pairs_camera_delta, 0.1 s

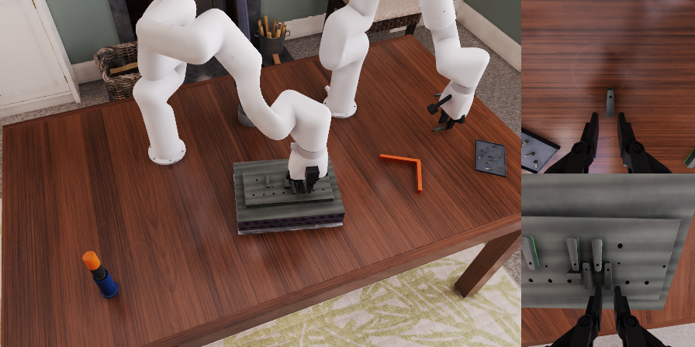R 128 32 1239, -1 64 77, 99 -8 9, 16. L 661 -188 1534, -1 64 77, -35 -72 60, 26. Camera 1861, 1 -64 -77

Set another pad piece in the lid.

L: position x=-2 y=+1 z=+6 rotation rx=+0.0 ry=+0.2 rz=+0.4
